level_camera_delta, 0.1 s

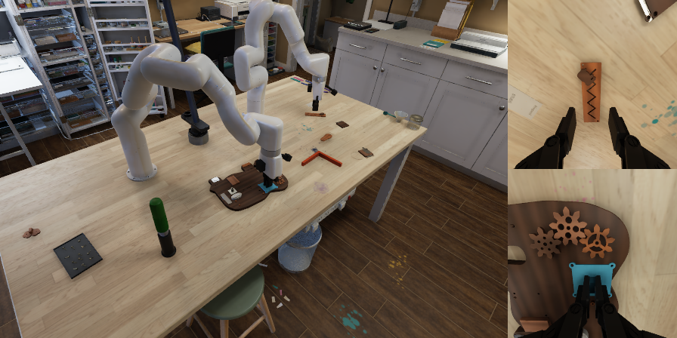R 77 784 886, -1 100 1, 58 1 -81, 7. L 370 759 1524, 2 100 -1, -15 0 -99, 46. Camera 826, 2 63 78, 100 -2 0

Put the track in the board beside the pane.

R500501500500500500493 L511521501500499499500
